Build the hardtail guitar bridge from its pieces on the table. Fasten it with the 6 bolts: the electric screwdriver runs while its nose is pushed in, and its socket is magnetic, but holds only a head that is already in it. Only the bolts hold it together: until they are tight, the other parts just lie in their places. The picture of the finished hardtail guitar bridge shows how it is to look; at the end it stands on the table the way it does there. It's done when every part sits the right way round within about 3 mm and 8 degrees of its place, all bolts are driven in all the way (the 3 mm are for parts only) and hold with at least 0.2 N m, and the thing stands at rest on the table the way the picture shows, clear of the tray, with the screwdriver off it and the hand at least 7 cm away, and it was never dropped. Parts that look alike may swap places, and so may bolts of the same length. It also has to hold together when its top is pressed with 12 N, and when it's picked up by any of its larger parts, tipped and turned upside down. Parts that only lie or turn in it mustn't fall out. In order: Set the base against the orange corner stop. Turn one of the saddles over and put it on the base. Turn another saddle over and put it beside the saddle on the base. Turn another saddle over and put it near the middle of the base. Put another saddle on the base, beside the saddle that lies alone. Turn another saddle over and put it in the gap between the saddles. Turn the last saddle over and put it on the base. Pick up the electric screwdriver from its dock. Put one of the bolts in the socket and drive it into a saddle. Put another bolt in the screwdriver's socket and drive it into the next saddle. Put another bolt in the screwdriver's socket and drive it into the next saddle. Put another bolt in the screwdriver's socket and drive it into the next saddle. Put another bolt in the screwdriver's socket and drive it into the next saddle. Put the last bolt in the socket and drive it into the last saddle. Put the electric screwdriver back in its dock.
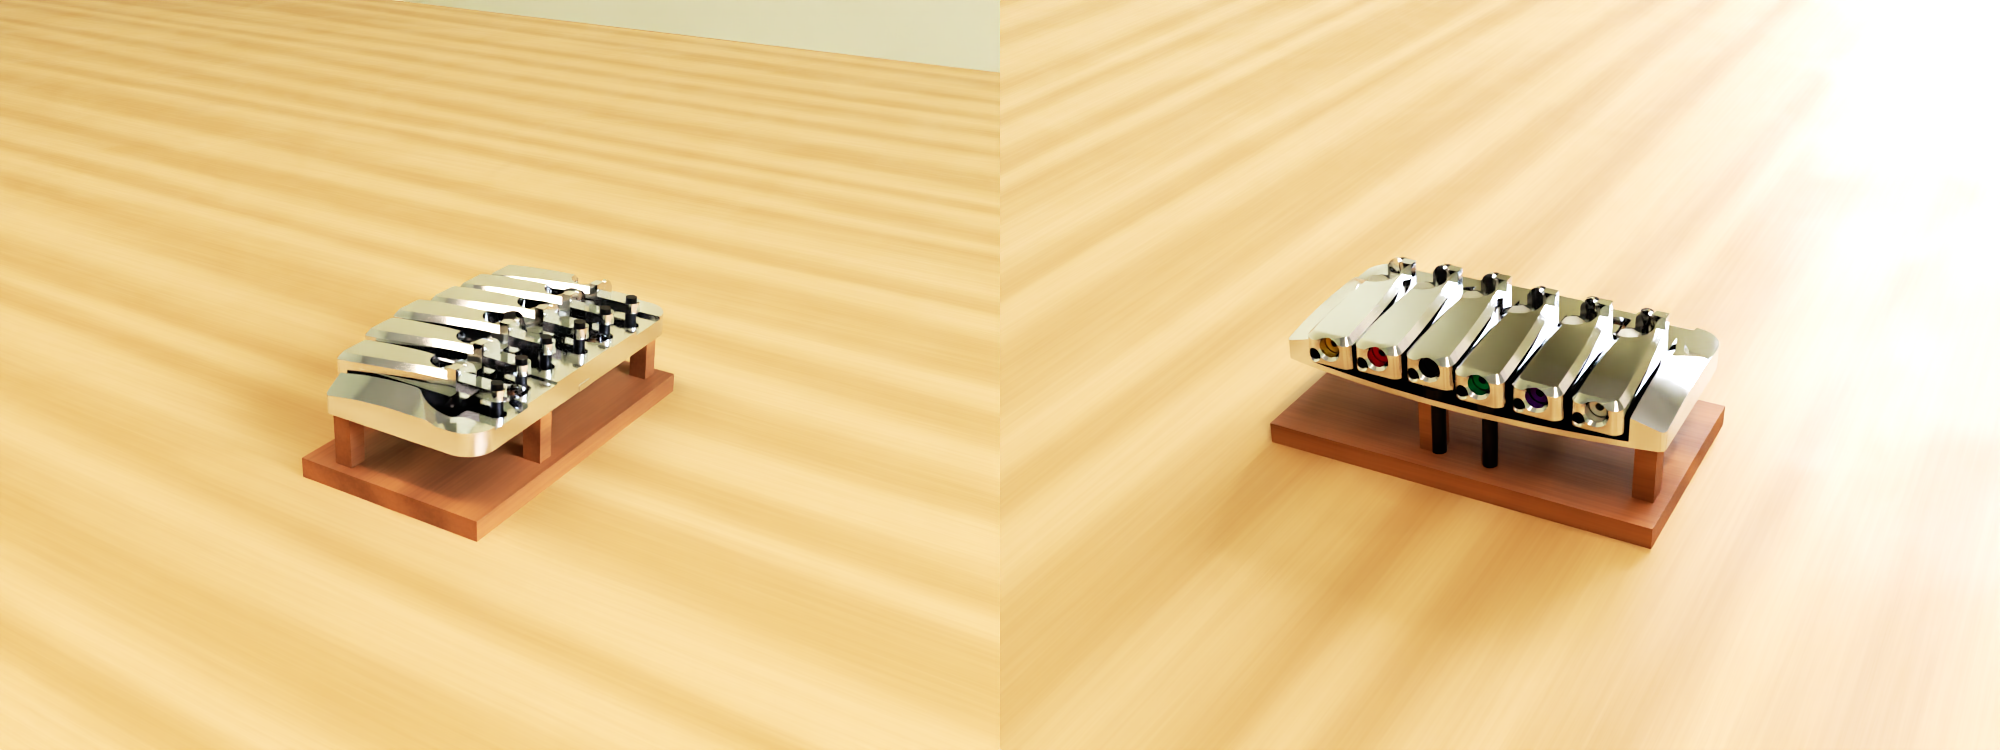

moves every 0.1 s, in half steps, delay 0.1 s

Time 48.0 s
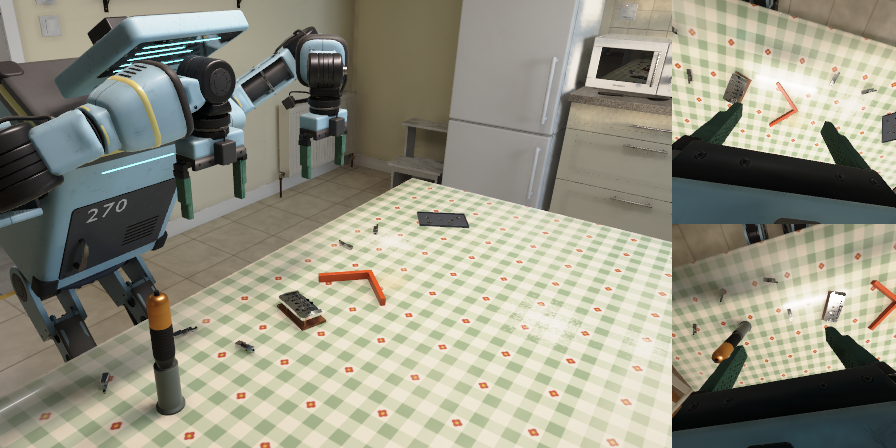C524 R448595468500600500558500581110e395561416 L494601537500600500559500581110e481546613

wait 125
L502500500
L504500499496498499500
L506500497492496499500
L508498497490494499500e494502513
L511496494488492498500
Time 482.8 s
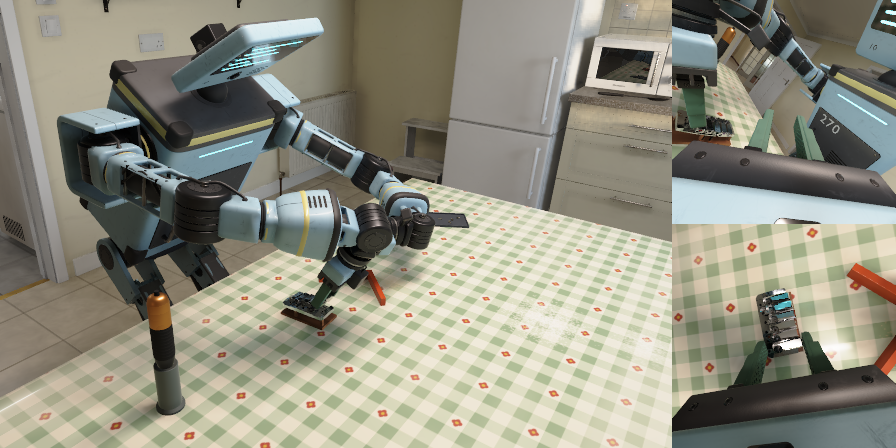C524 R496656492460588524553501585049e442598469 L501630522408485464474454585030e527628615

R500506500
R500506500
R500506500
R500506500
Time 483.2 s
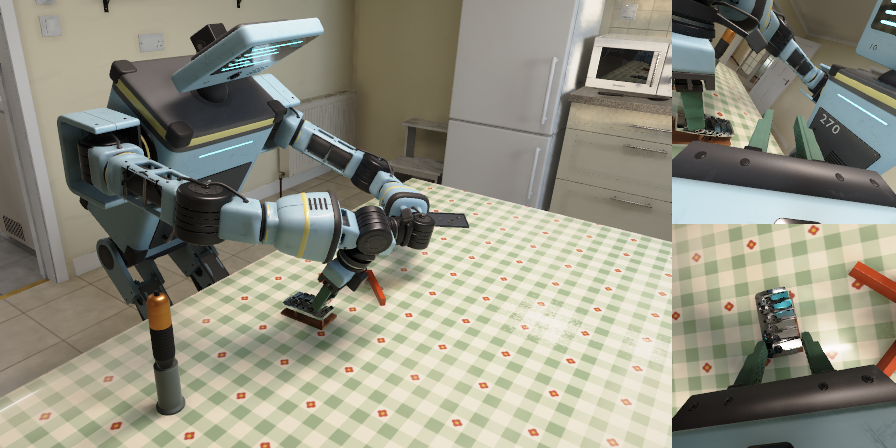C524 R496658492459588524552501585049e443598469 L501630522408485464474454585030e527628615

R500506498
hold
R500504498
R502504500
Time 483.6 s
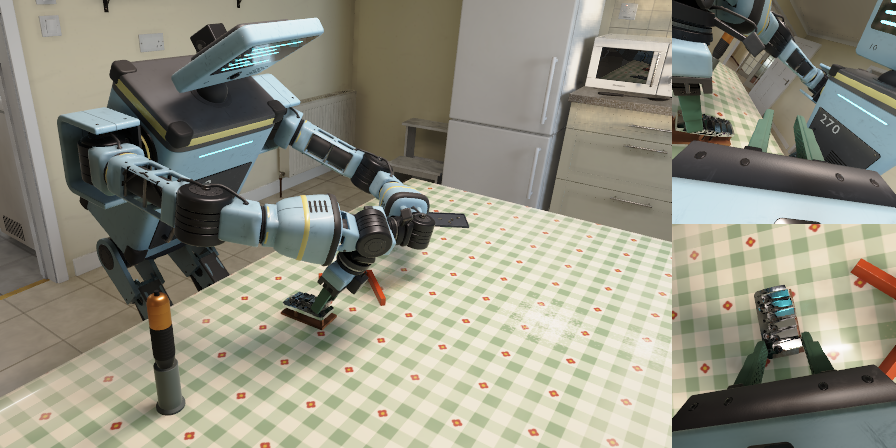C524 R496659492459588524552501585049e443599469 L501630522408485464474454585030e527628615

R502506500
R500506500
R500506500
R500504500
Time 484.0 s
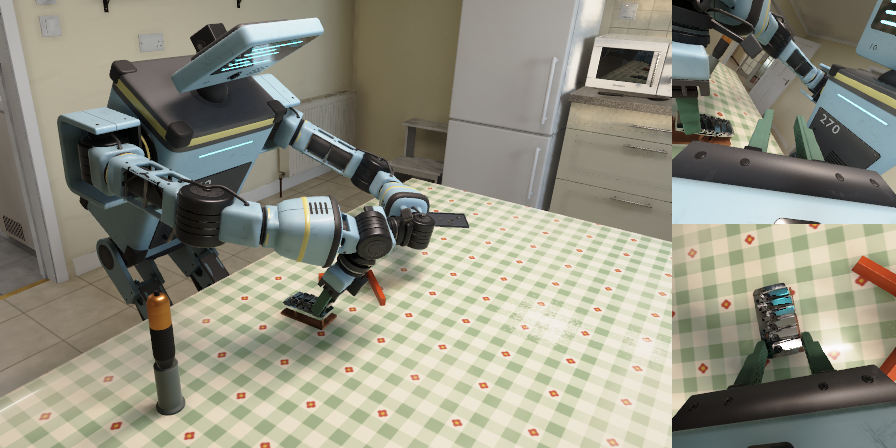C524 R496660492459588524552501585049e443600469 L501630522408485464474454585030e527628615

R500504500
R498504500
R500500500
hold
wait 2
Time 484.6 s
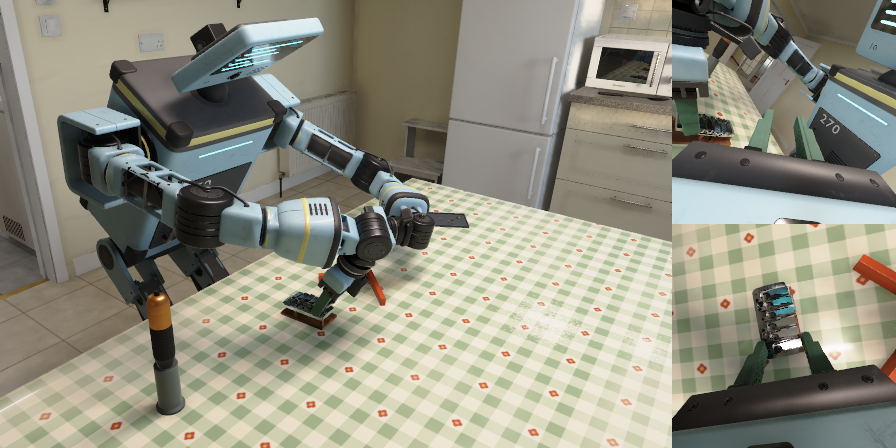C524 R496661492459588524552501585049e443600469 L501630522408485464474454585030e527628615

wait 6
R500498500
hold
hold
R498500498
R496500499
hold
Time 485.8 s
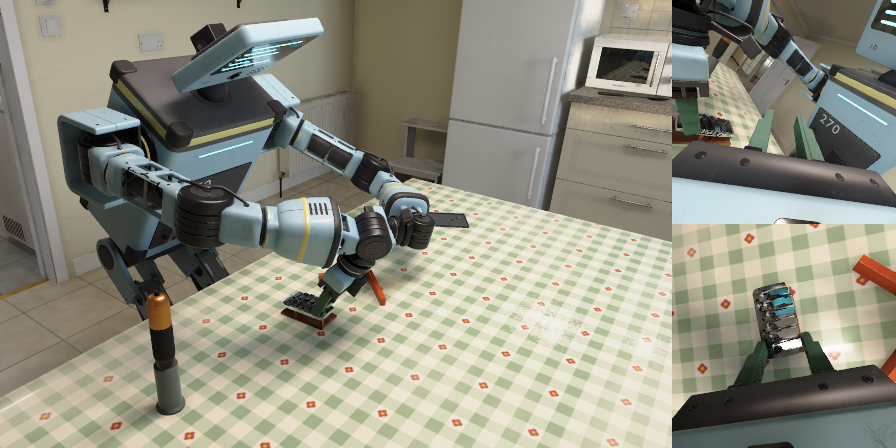C524 R496660492459588524552501585049e442600469 L501630522408485464474454585030e527628615

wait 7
R498500500
hold
R496502501
hold
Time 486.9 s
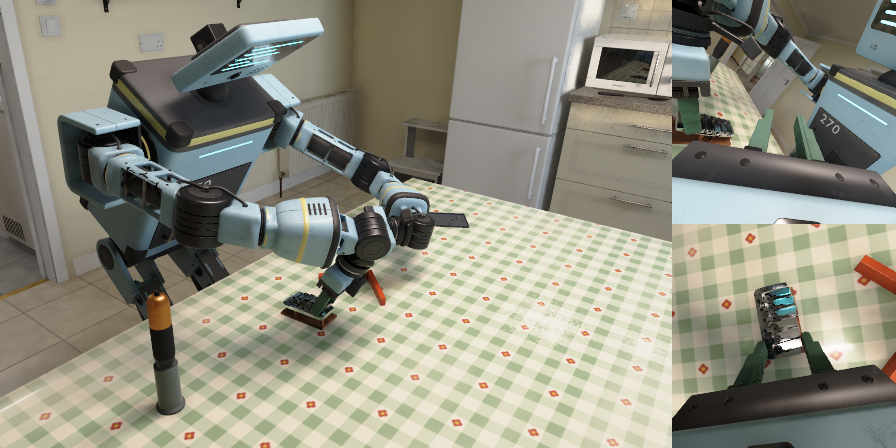C524 R496660492460588524552501585049e442600468 L501630522408485464474454585030e527628615

R498504500
hold
hold
hold
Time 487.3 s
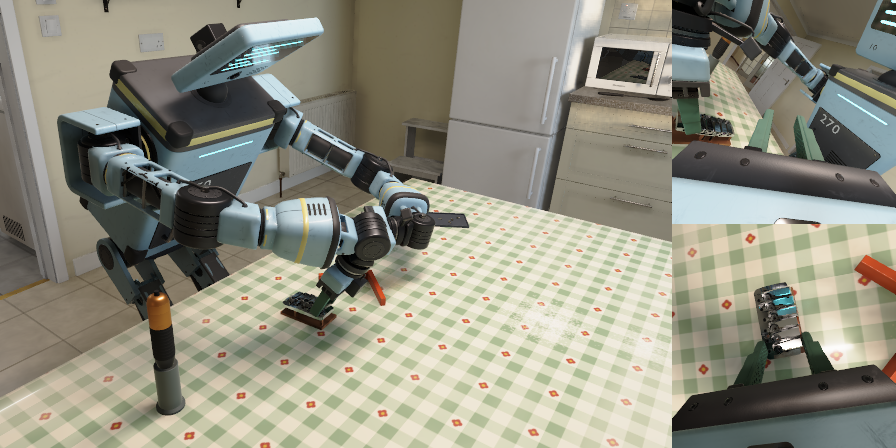C524 R496661492459588524552501585049e442600469 L501630522408485464474454585030e527628615

hold
hold
hold
Re496518499
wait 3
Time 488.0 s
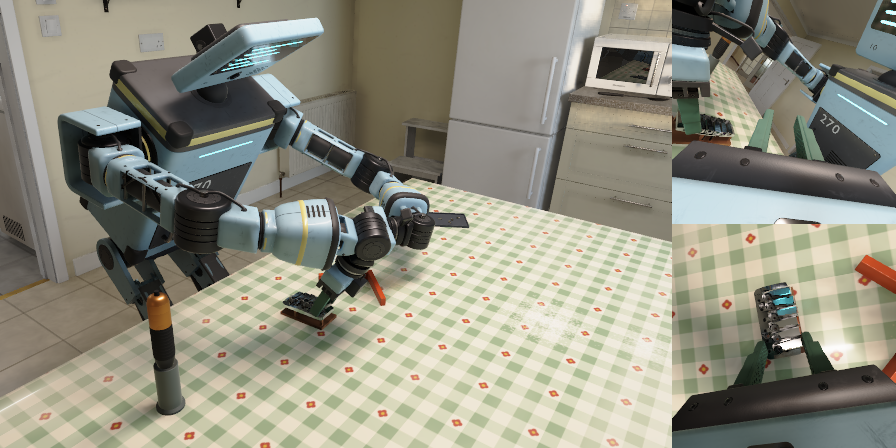C524 R496661492459588524552501585049e442602469 L501630522408485464474454585030e527628615

R498502500
R498502500500500500514
R498502500500500500507
hold
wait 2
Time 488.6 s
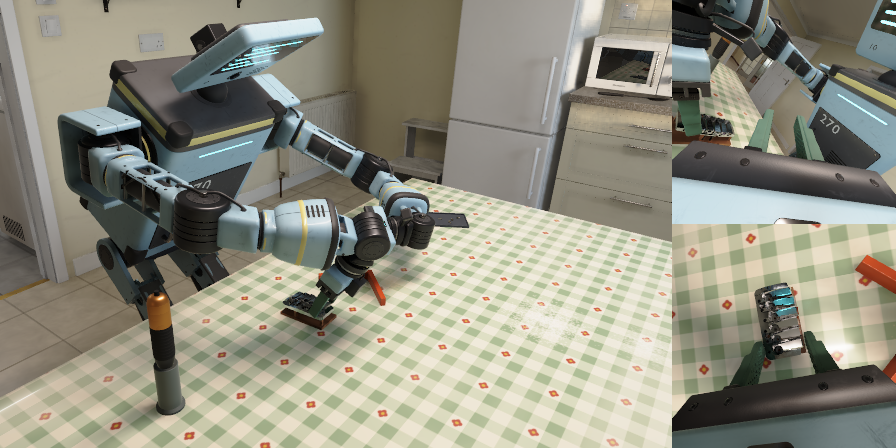C524 R495661492459588523552501585056e442602468 L501630522408485464474454585030e527628615

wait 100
R500498500 L502500502
R498490500 L507500509
R498474498 L517500522502500498500
R493454491498504500500 L530500538505502493500
R483444482496510501504 L539502551510504488500
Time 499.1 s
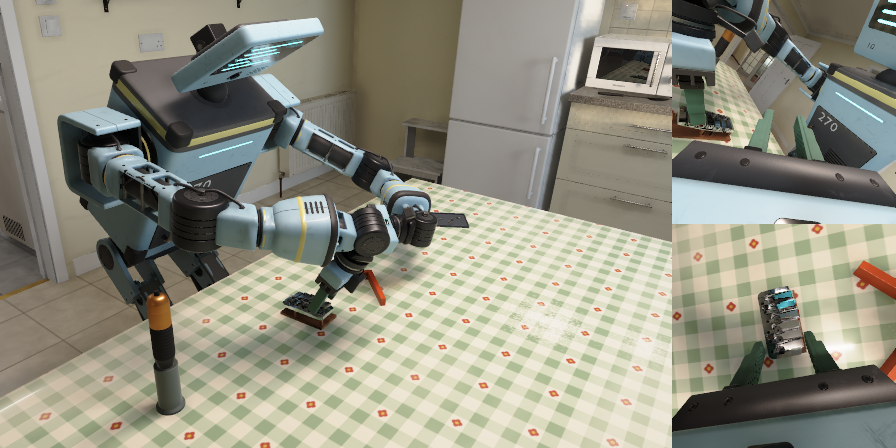C524 R494654490460589523554502584056e441599467 L506630529407489465474453584030e528627618

R470448472490520501500 L544506556518506483500
R465456467484528502500e458456461 L542506557523508479500
R467466468482532504500e461452467 L540506555527508474500
R474474471484532504500 L539508551527506474500
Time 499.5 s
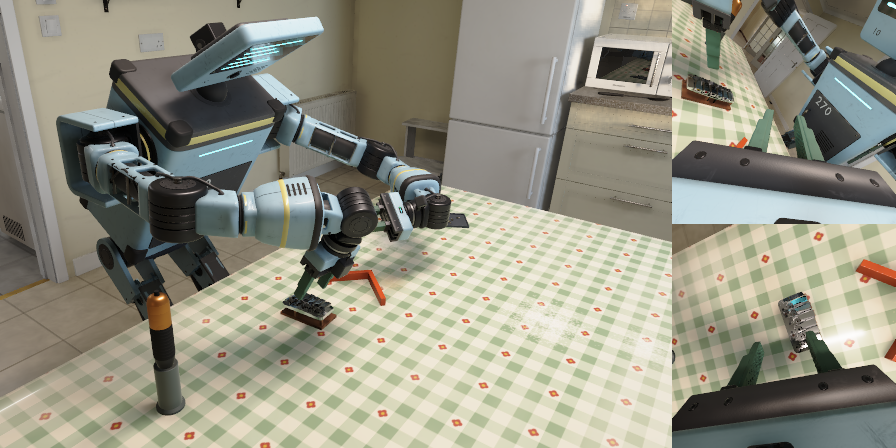C524 R487645484463590521570512570060e432590459 L515631541406511469469443576030e532618626

R474482473484532504500 L539512551525506474500e514458524
R476478471484534502500 L541508551524506472500
R474484471484534502500 L542510555524504472500
R474484471486532502500 L544510554525502474500
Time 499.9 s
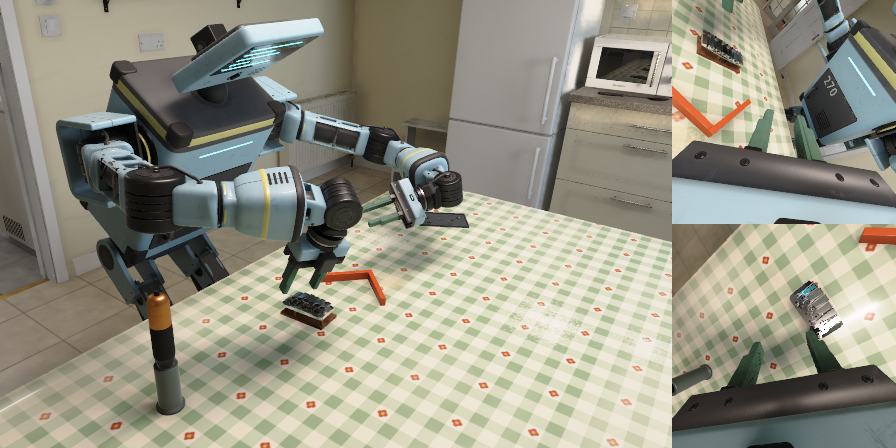C524 R482641477467592519585520549060e425586453 L524633552409534476459437566030e534610631

R474482473486532500500 L544508554525502474500
R474482475486534500500 L544506554524502472500
R476480473486534502500 L542506553524500472500
R476480473486534502500e466476487 L542506553524498470500e501464522
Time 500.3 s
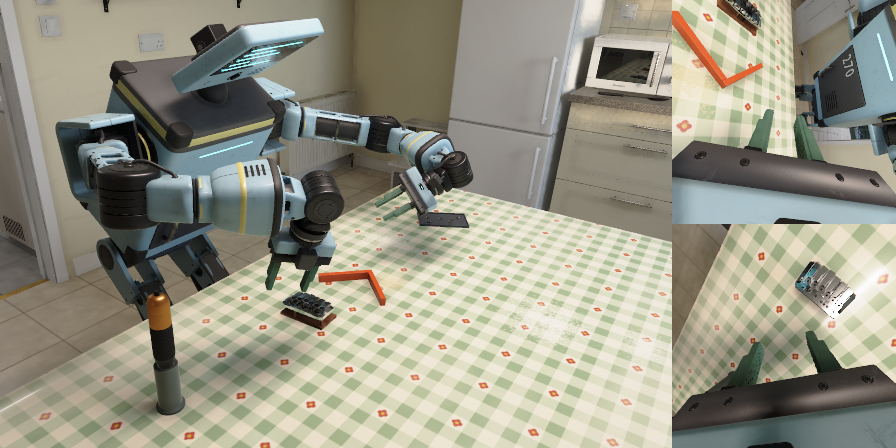C524 R477637471471594517594525523060e417583449 L533635564418555484446435553030e535603636

R476480473486534500500 L544506552522498471500
R474480473486534500500 L543506550522498471500
R474482473488534502500 L543508550522498473500
R476480475488534500500 L543504550522496471500
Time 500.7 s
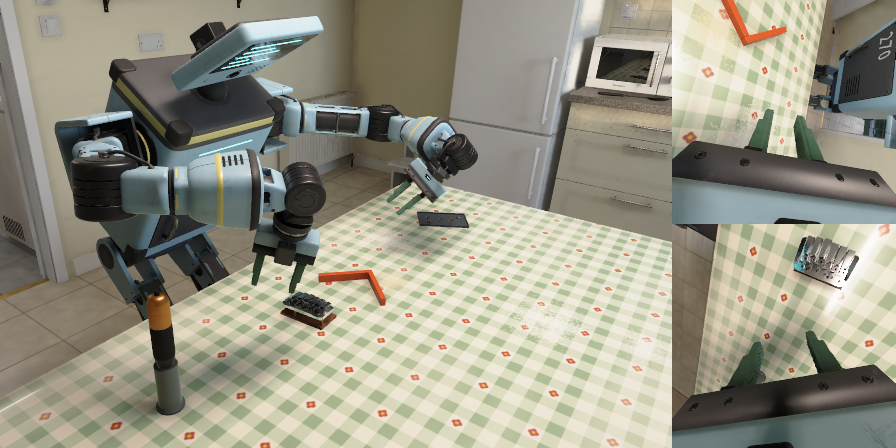C524 R472633466475596515597526499060e409578446 L541636574430571492433439543030e535597641

R476480475488534500500 L544506552522496469500
R476478473488534500500 L544506552520496469500
R474482473490534499500 L548504552518494469500e495476525
R474484473490536499500 L548504552518494469500
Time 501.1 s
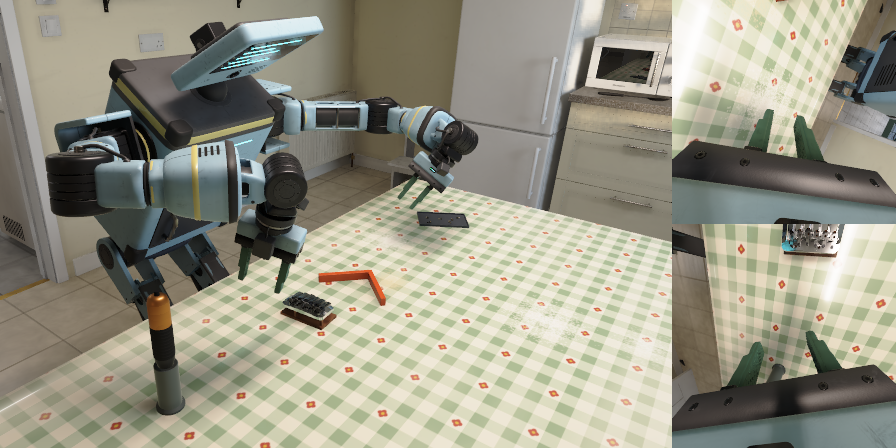C524 R466628460480597513592523469060e401576444 L552637587451587503418452530030e534592646

R474482473490536499500 L546502554518494469500
R476480473490534499500e463482497 L546502556518494469500
R476482475490534499500 L548502556516492468500
R474480475490536497500 L548502552516492468500
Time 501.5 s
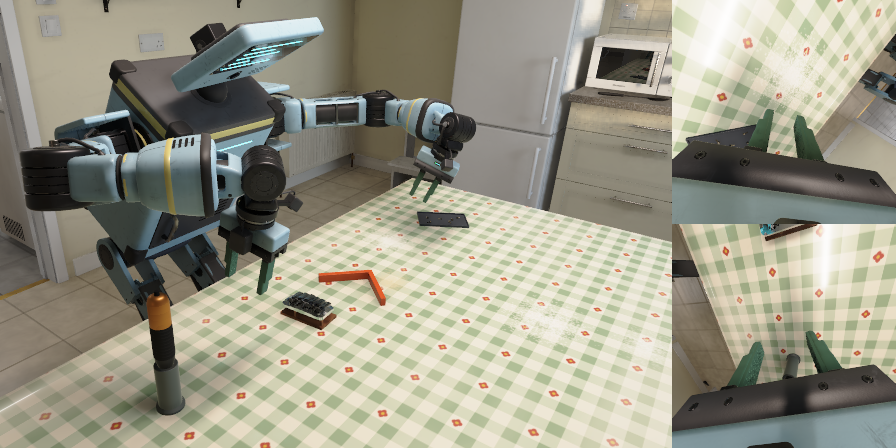C524 R461624454483598510581519444060e393573443 L562638599472595512407470520030e532590653

R474480473492536497500 L547500550516492468500e490486528
R474482473492534499500 L548498552514492468500
R474482473492534499500 L551498560511492466500
R474478473492536497500 L551500563510494468500
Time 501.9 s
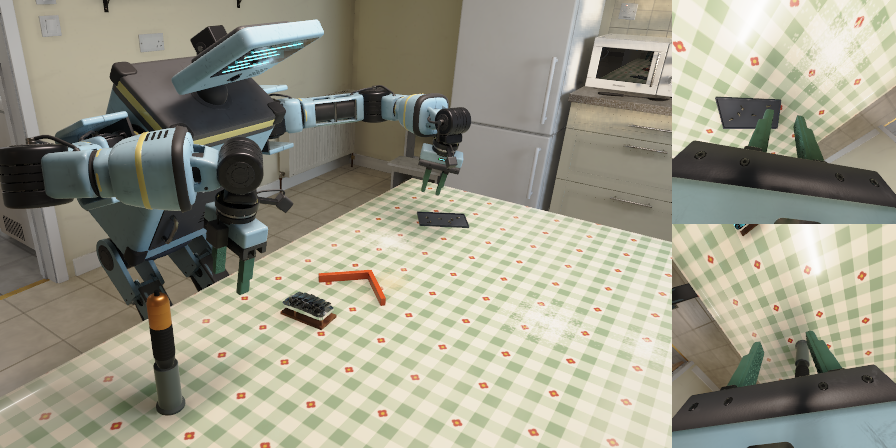C524 R455620448488599507563514423060e385573442 L573638611494598521401492512030e529588659

R474480473492536497500e464490501 L549500560507496477500
R476480473494536497500 L541498549504496487500
R476480473494536497500 L531500534503498494500
R474480473494536497500 L519502522
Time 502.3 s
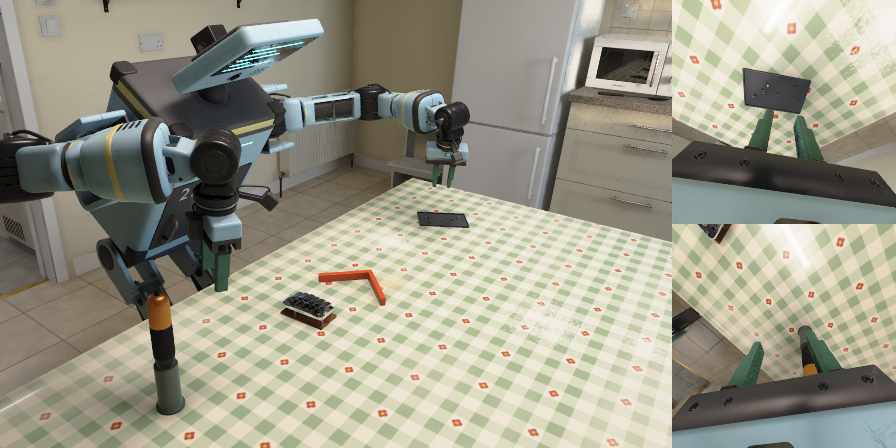C524 R450616443492599505543509410060e378571442 L580638620502597524401500510030e527588664

R474480473494534497500
R474480471493536495500
R474480473495536495500
R474480471495536497500
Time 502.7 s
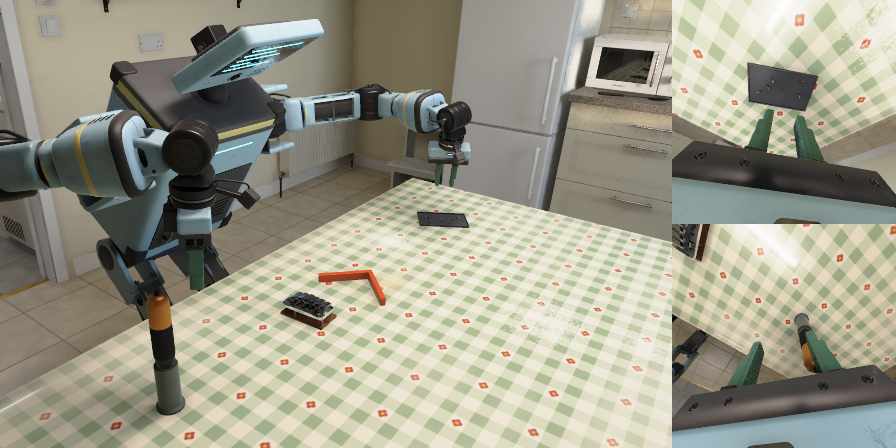C524 R444611436497600503514503401060e371572443 L581638621503597524401500510030e527588664

R469476468495536497500 L500500500
R465474465495532495500
R460474461497526496500
R462480461498518498500
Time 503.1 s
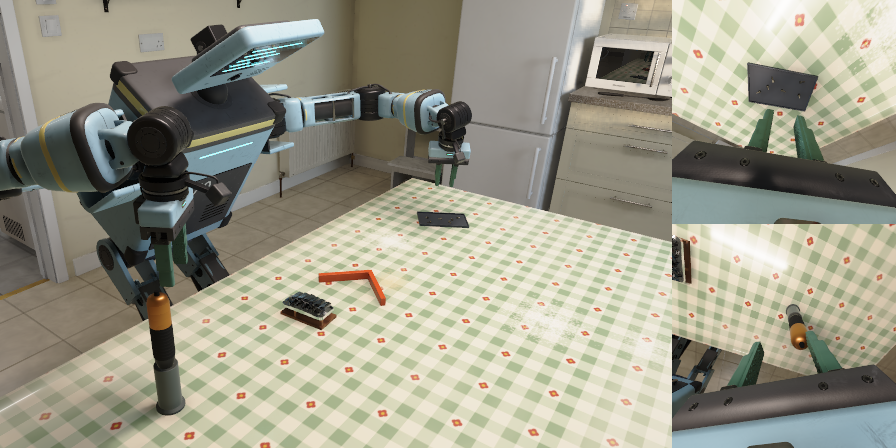C524 R436606428500600501492501400060e364573443 L581638621503597524401500510030e527588664

R474496473
R488506488
R495506497
hold
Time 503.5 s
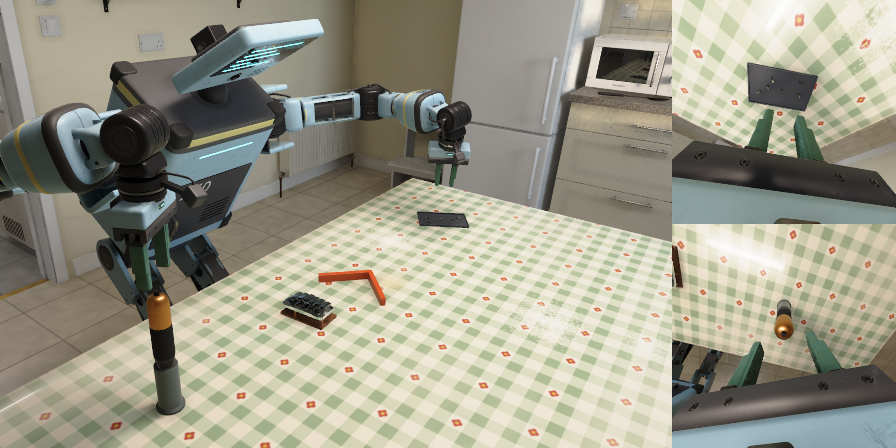C524 R433606425500600500490500400060e362574444 L581638621503597524401500510030e527588664

hold
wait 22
R500506500
R500516502
R500532500
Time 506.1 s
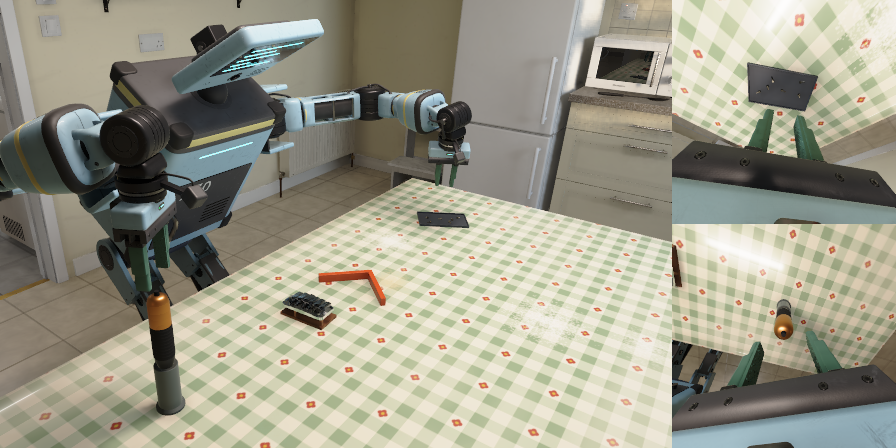C524 R433607425500600500490500400060e361575443 L581638621503597524401500510030e527588664

R502546498
R500562500
R500574502
R500570500e488516500
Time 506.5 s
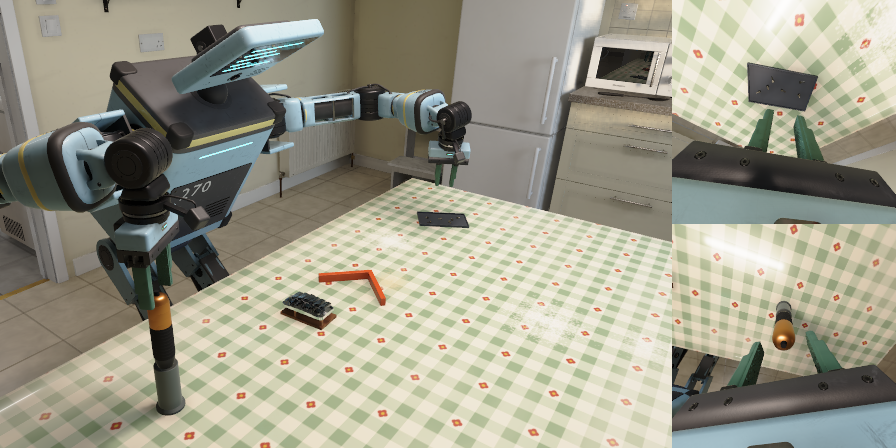C524 R433621425500600500490500400060e359580443 L581638621503597524401500510030e527588664

R500560500
R500540502
R498526502
R500510500
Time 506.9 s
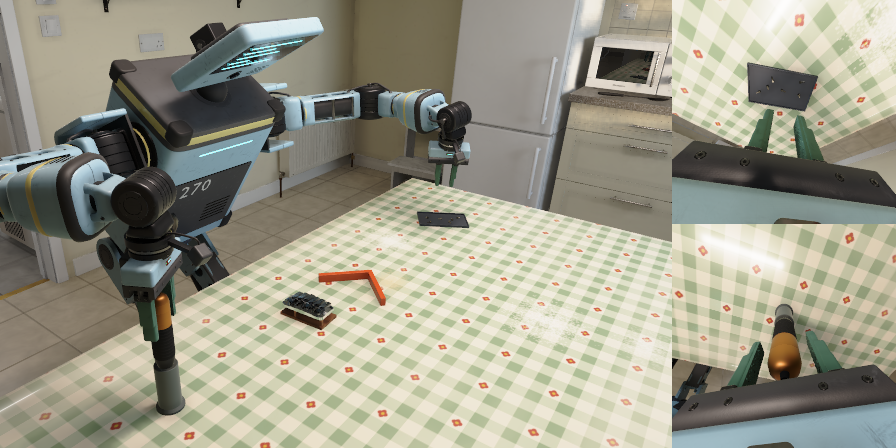C524 R433630426500600500490500400060e358582443 L581638621503597524401500510030e527588664

R500504498
hold
R500500500
R500500500500500500460
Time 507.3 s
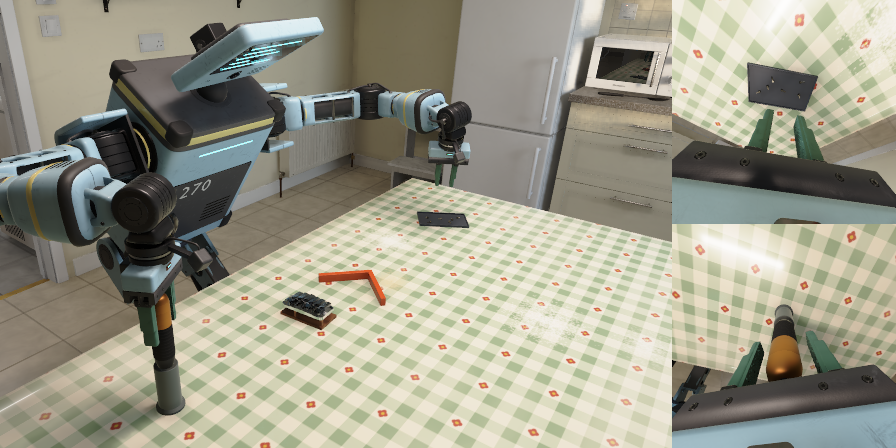C524 R433631425500600500490500400060e358582443 L581638621503597524401500510030e527588664

R500500500500500500460
R500500500500500500460
R500500500500500500460
hold
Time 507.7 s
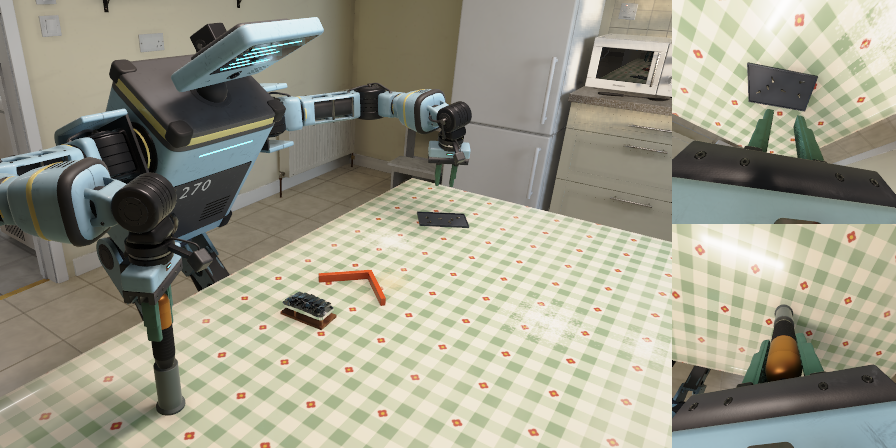C524 R433631425500600500490500400034e358582443 L581638621503597524401500510030e527588664

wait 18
R500498500
R500488500
R500472500
R502446498
R500424498
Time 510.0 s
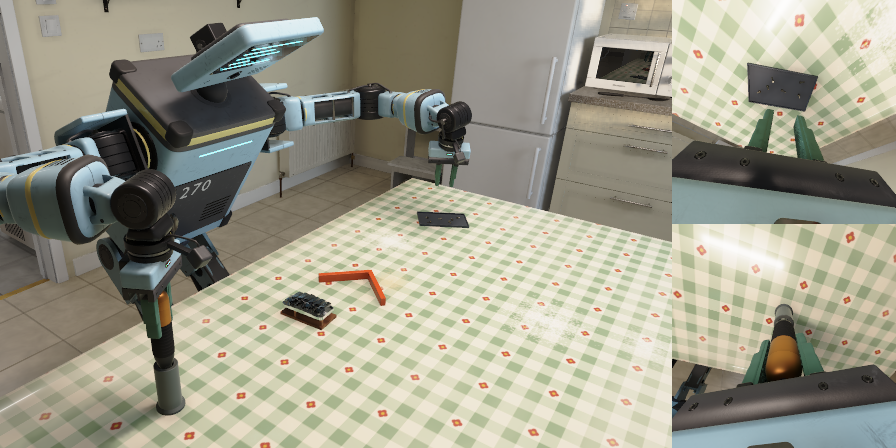C524 R433625425500600500490500400034e359581443 L581638621503597524401500510030e527588664

R502406500
R505398505e519460503
R517404520
R530422538
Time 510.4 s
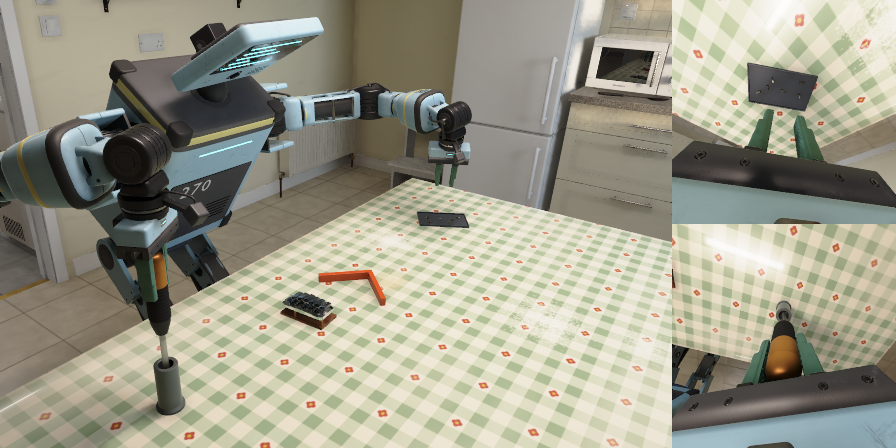C524 R434607426500600500490500400034e363573444 L581638621503597524401500510030e527588664

R549454558
R561484572
R564502582e547476502
R564508584
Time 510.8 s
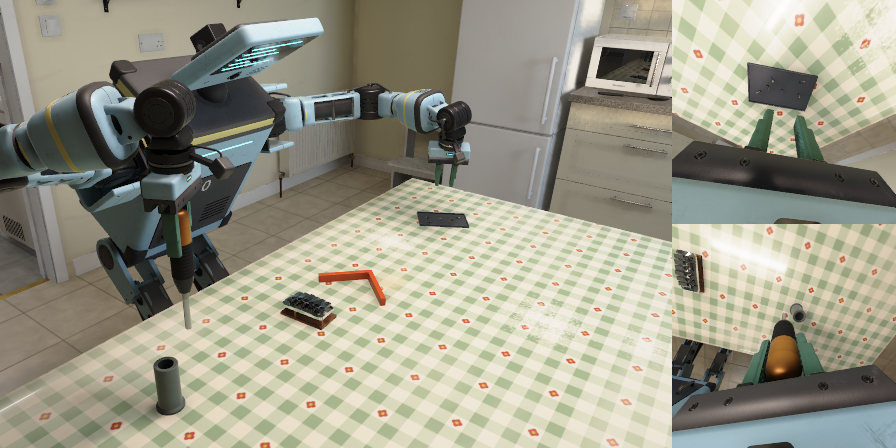C524 R446600442500600500490500400034e372567444 L581638621503597524401500510030e527588664

R564508584
R564508582e562478507
R566508580
R568508579
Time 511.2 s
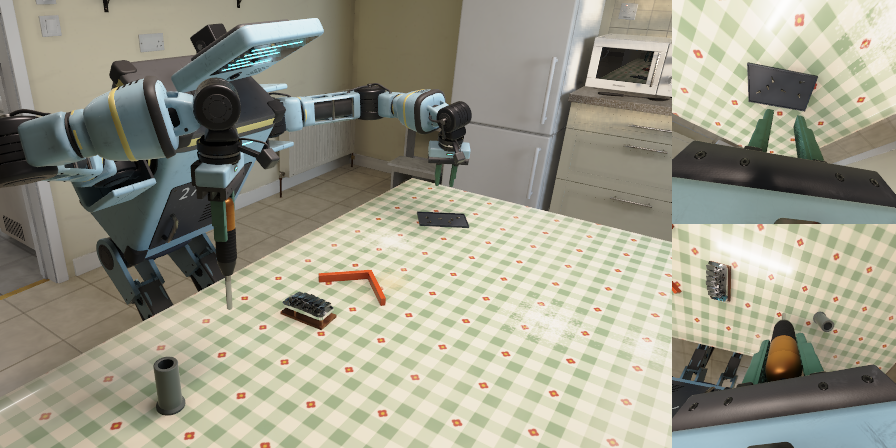C524 R458602457500600500490500400034e386563445 L581638621503597524401500510030e527588664

R566510580e571478518
R562512582
R560512582
R560510582
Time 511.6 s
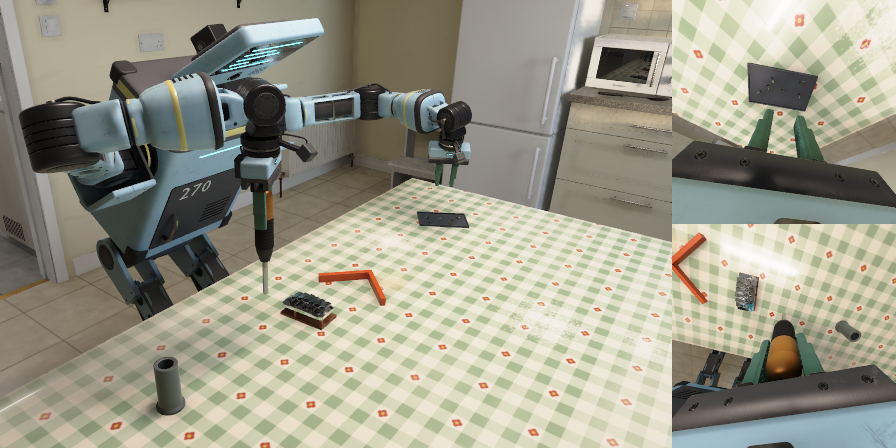C524 R474605477500600500490500400034e402559450 L581638621503597524401500510030e527588664

R562506580e576484536
R564506580
R562506582
R560508580
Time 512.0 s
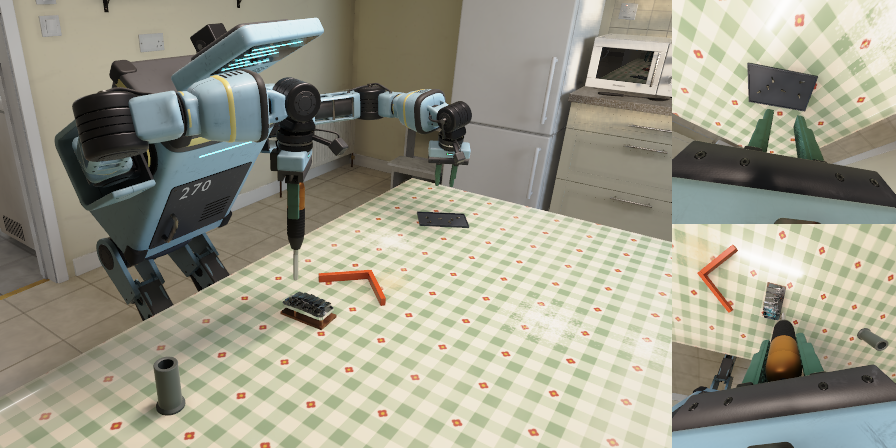C524 R486607493500600500490500400034e419557459 L581638621503597524401500510030e527588664

R552508569e561494546
R542508557
R530504540
R517502524
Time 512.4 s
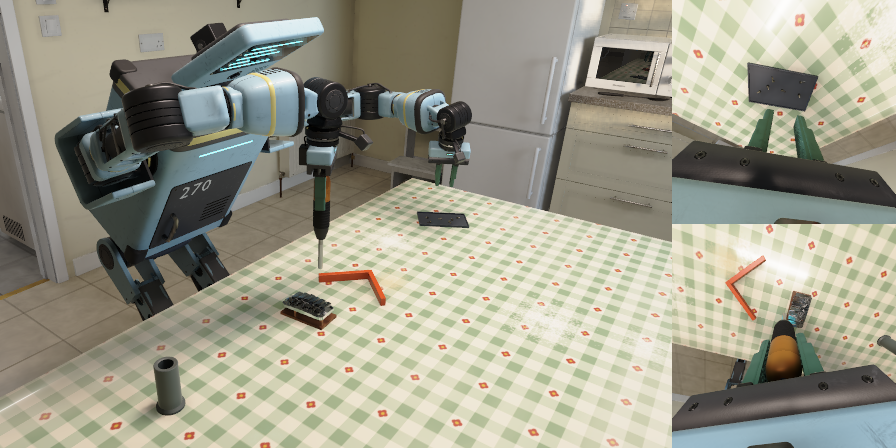C524 R496609507500600500490500400034e431556468 L581638621503597524401500510030e527588664

R507498509
hold
hold
hold
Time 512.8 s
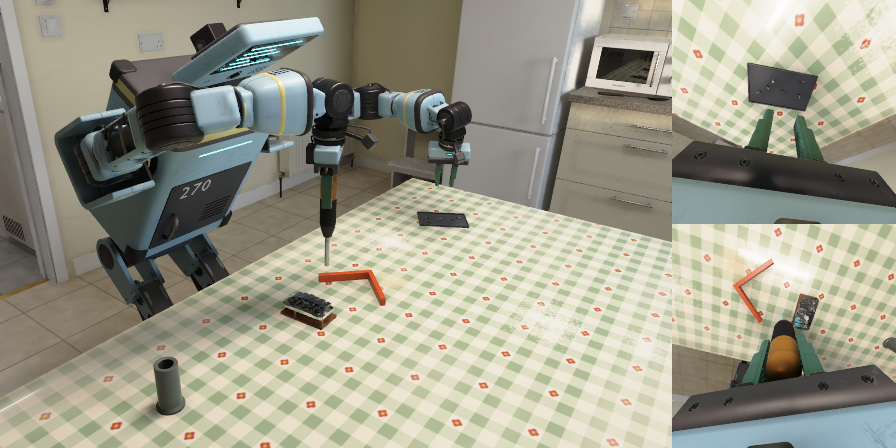C524 R497609509500600500490500400034e432556469 L581638621503597524401500510030e527588664

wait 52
L502504502500498500480
L506512503
L511524507500492500500
L516538510500484500500
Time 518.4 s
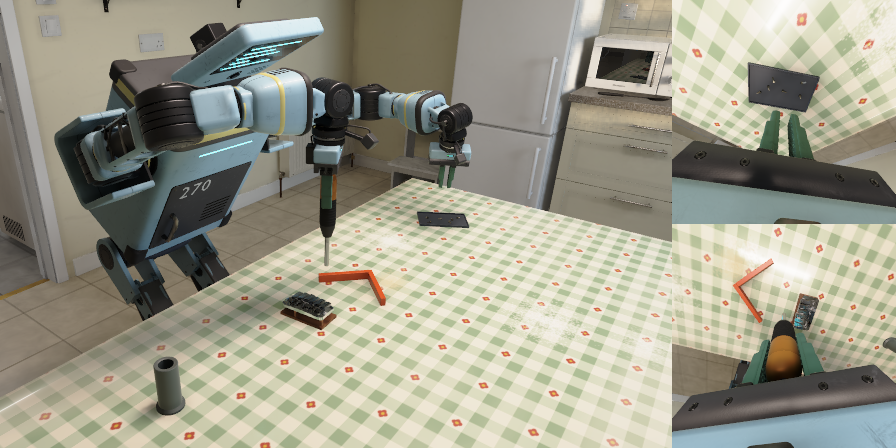C524 R497609509500600500490500400034e432556469 L582640622502597524400500507010e527589663

L520550515500476500500
L525562523502470500500
L526566525502468500500
L523560519502470500500
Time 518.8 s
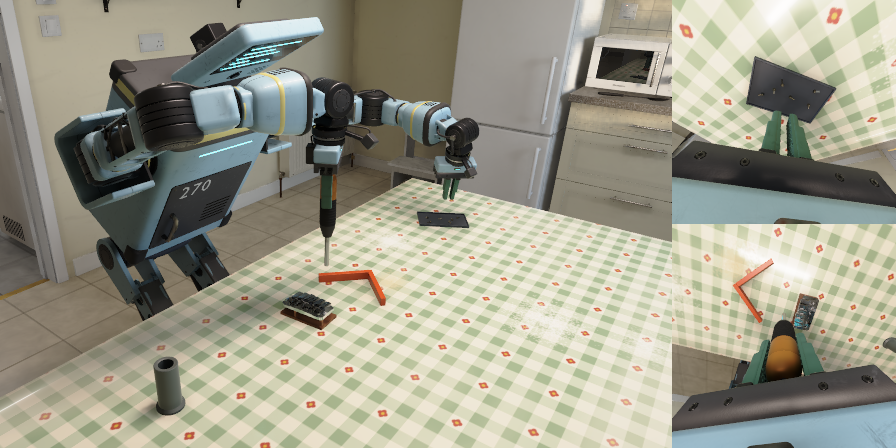C524 R497609509500600500490500400034e432556469 L588655627495597525401500483010e529593660

L518546514502478498500
L514530510502488498500
L511516507
L504508501
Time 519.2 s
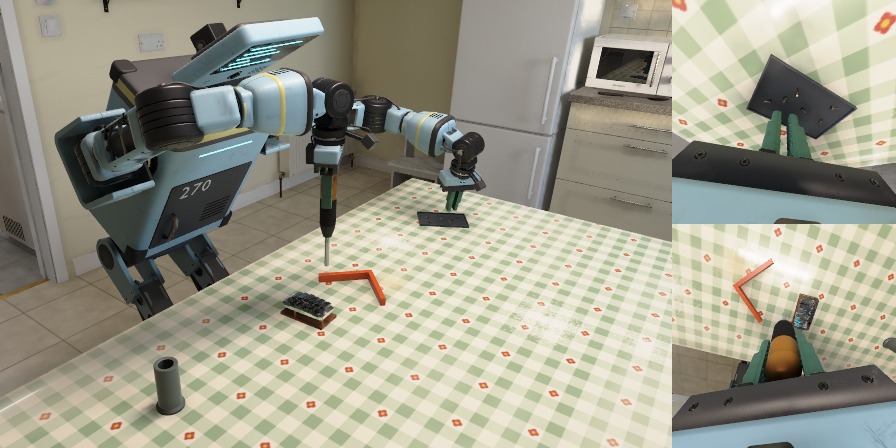C524 R497609509500600500490500400034e432556469 L591660629494596526403500475010e530596656

L500502500500500500500
hold
hold
hold
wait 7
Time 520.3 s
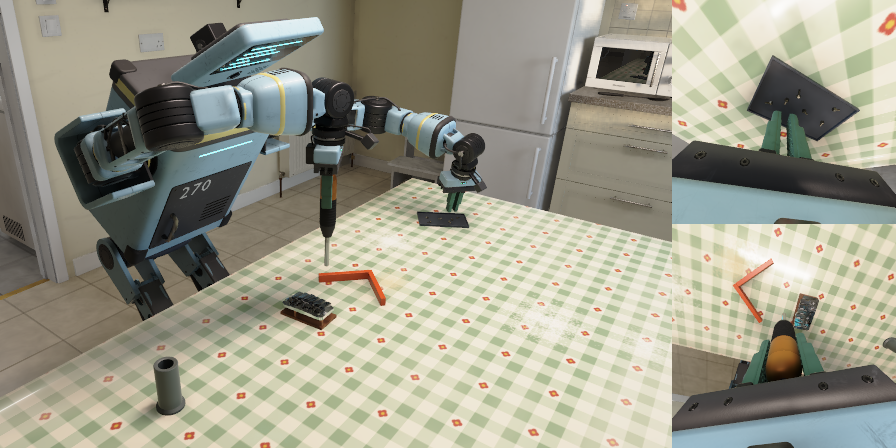C524 R497609509500600500490500400034e432556469 L591661629494596526403500475010e530596656

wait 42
L500504502500502500500
L500506502500506500500
L502510502500512500500
L502510502498516500500
L500512502498516500500
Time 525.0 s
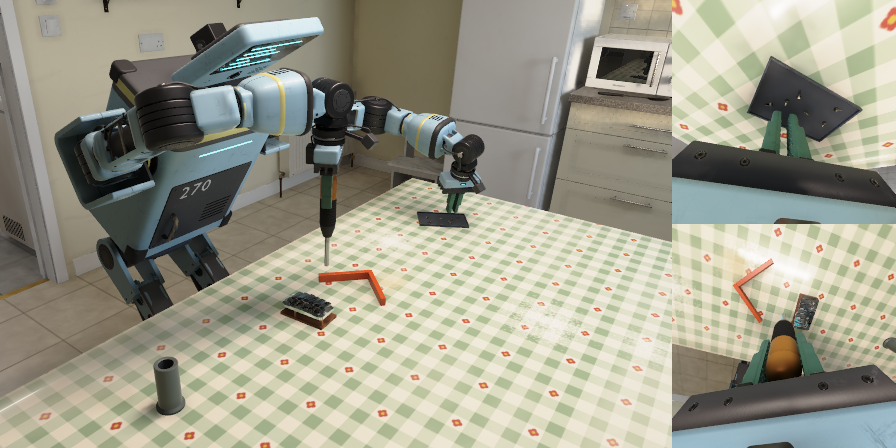C524 R497609509500600500490500400034e432556469 L591663629496597526401500483010e530596657

L500510502500514500500
L502510502500512500500
L502508502500508500500
L500508502500504500500
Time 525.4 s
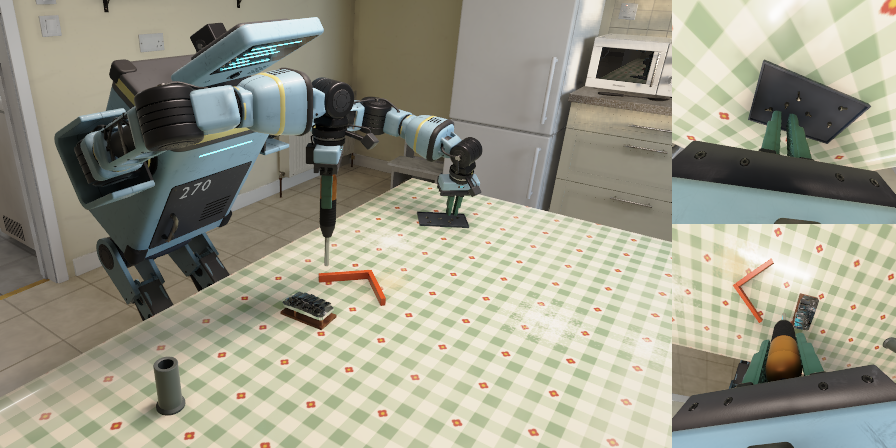C524 R497609509500600500490500400034e432556469 L591664629498597526400500491010e530597658

L500510502
hold
L500502500
L500502498
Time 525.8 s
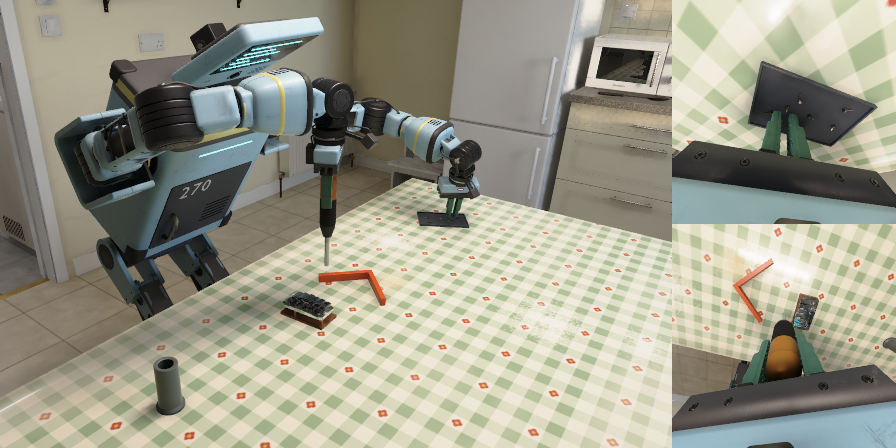C524 R497609509500600500490500400034e432556469 L591666630498597526400500493010e530597658

hold
L500504500
L500506502
L500506500
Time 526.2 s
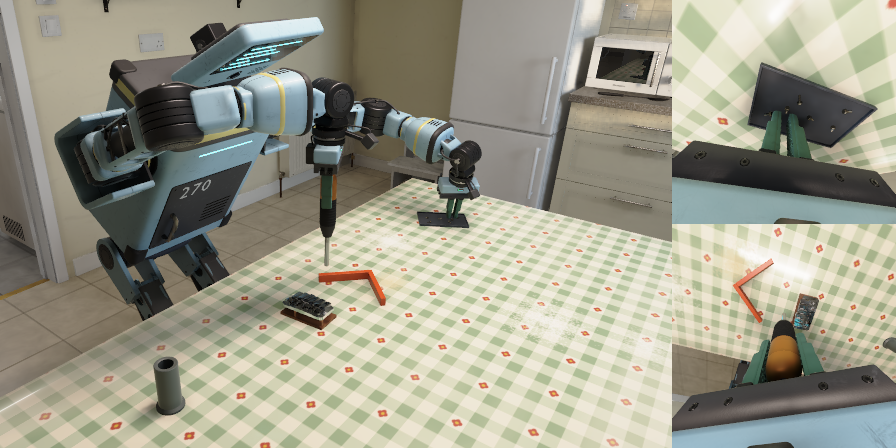C524 R497609509500600500490500400034e432556469 L591667630498597526400500492010e530598657

L500504500
L498504500
L498506502
L500500500
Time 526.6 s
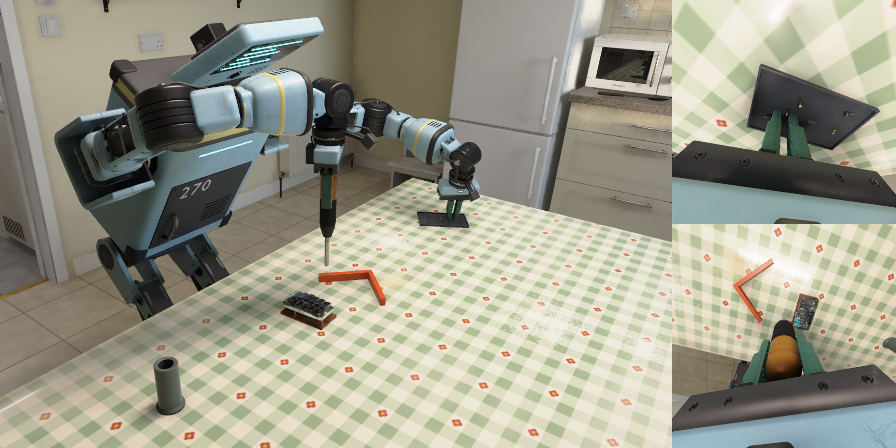C524 R497609509500600500490500400034e432556469 L591667630498597526400500492010e530598657

hold
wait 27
L500500502500500500490
hold
hold
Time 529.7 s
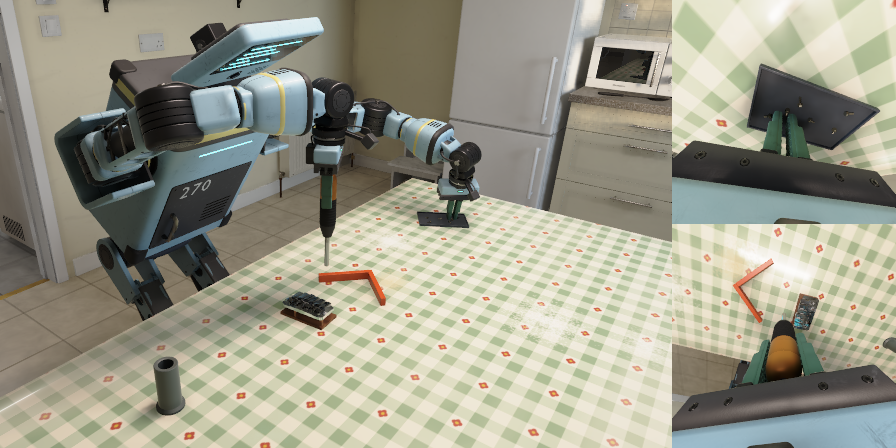C524 R497609509500600500490500400034e432556469 L592667630498597526400500492002e530598657

hold
hold
hold
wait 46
L498492500
